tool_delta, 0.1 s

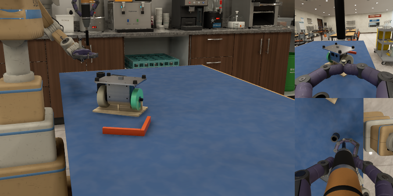R -263 21 1409, 0 100 0, -99 0 -16, 30, tips 0 -24 146, 0 23 147. L -259 209 1399, 44 0 -90, -90 0 -44, 0, tips 0 7 129, 0 -7 130. Base. Camera 1139, 0 27 96, 100 0 0

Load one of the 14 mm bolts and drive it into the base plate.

R500501499500500500485t500525489i500466483 L500500500t500496498i500510494
